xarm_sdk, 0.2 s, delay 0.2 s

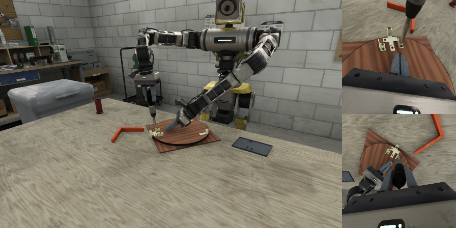R 522 -224 191, -2 9 -100, 3 -100 -9, 30. L 490 -153 34, 35 -71 -62, -90 -44 -1, 2. Base. Camera 1280 328 481, -80 -47 -37, -49 87 -4
right.set_servo_cartesian([522.2, -224.1, 191.4, -174.9, 0.9, 1.8])
right.set_gripper_position(233)
left.set_servo_cartesian([490.2, -153.4, 34.2, -179.4, -51.9, -64.6])
left.set_gripper_position(12)
base.move(0.0, 0.0, 0.0)

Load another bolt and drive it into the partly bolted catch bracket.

right.set_servo_cartesian([522.2, -235.2, 187.4, -172.0, -0.2, 1.4])
right.set_gripper_position(163)
left.set_servo_cartesian([488.4, -151.3, 14.6, -179.9, -49.8, -64.2])
left.set_gripper_position(0)
base.move(0.0, -0.1, 0.0)
